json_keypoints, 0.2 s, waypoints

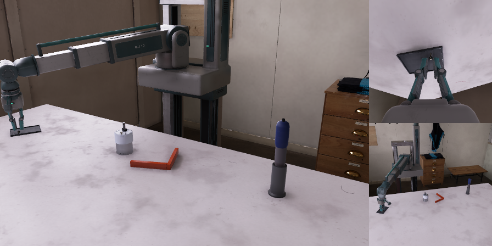R 667 -314 34, -10 -12 -99, 78 -62 -1, 13. Base. Camera 1387 972 515, -78 -53 -34, -56 83 0
{"arm": {"points": [678.6, -299.8, 152.5, 653.9, -303.5, 34.0, 679.3, -323.8, 33.9]}, "base": [0.0, 0.0, 0.000]}

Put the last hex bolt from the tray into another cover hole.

{"arm": {"points": [676.3, -303.6, 146.5, 651.7, -307.5, 28.0, 677.2, -327.6, 27.9]}}
